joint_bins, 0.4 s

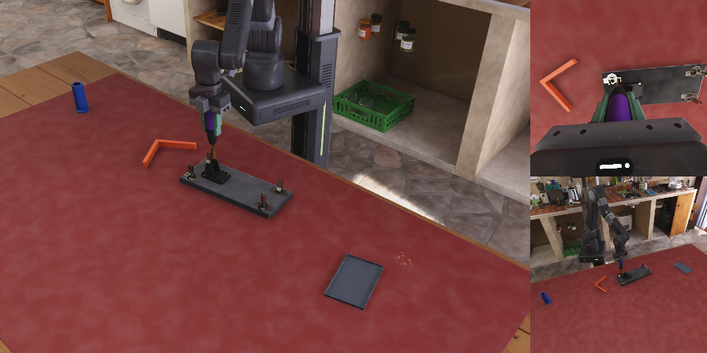R joints -51 35 94 0 51 23, 396 307 147, -1 -1 -100, -46 89 0, 30. Torso joints 438. Base. Camera 933 1578 971, -40 -71 -59, -87 49 0

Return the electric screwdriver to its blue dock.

108 133 123 97 143 167 0 128 128 128 128
